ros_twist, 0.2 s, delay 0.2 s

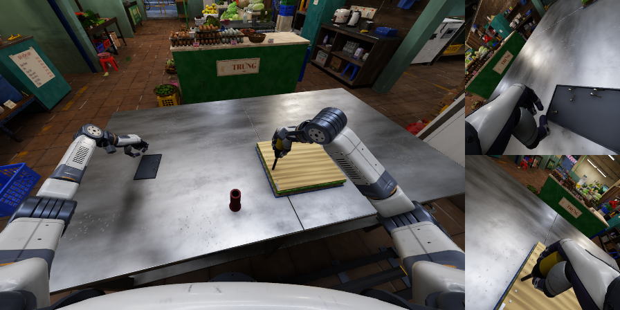R 540 -177 169, 1 6 -100, 97 26 3, 27, tips 16 24 124, 23 65 125, 6 66 125, -10 43 56, -22 42 51. L 653 455 27, 5 -4 -100, -78 62 -6, 3, tips 17 -34 106, 18 -60 108, 6 -43 74, -10 -41 66, -22 -39 59. Base. Head 0 48. Camera 128 0 599, 67 0 -74, 0 -100 0

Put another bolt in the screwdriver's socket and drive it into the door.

right_twist: {linear: {x: 0.000, y: 0.001, z: -0.006}, angular: {x: 0.00, y: 0.00, z: 0.00}}
right_gripper: {position: 0.012}
right_thumb: {thumb_x: 0.000, thumb_y: 0.000, thumb_z: 0.000}
right_index: {index_x: 0.000, index_y: 0.000, index_z: 0.000}
right_middle: {middle_x: 0.000, middle_y: 0.000, middle_z: 0.000}
right_ring: {ring_x: 0.000, ring_y: 0.000, ring_z: 0.000}
right_little: {little_x: 0.000, little_y: 0.000, little_z: 0.000}
left_twist: {linear: {x: 0.000, y: 0.000, z: 0.000}, angular: {x: 0.00, y: 0.00, z: 0.00}}
left_gripper: {position: 0.003}
left_thumb: {thumb_x: 0.000, thumb_y: 0.000, thumb_z: 0.000}
left_index: {index_x: 0.000, index_y: 0.000, index_z: 0.000}
left_middle: {middle_x: 0.000, middle_y: 0.000, middle_z: 0.000}
left_ring: {ring_x: 0.000, ring_y: 0.000, ring_z: 0.000}
left_little: {little_x: 0.000, little_y: 0.000, little_z: 0.000}
cmd_vel: {linear: {x: 0.000, y: 0.000}, angular: {z: 0.00}}
head: {pan: 0.00, tilt: 0.00}
